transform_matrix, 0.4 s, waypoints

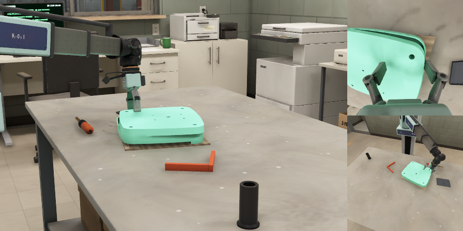R 650 419 65, -3 -22 -97, 12 97 -22, 90. Base. Camera 43 -1250 473, 40 88 -23, 91 -42 -1
matrix: -0.992 0.120 -0.027 0.650 0.123 0.967 -0.223 0.419 -0.001 -0.224 -0.975 0.065; gripper: 0.090
base: 0.000 0.000 0.000

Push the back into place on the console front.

matrix: -0.992 0.120 -0.026 0.650 0.123 0.967 -0.223 0.416 -0.001 -0.224 -0.975 0.066
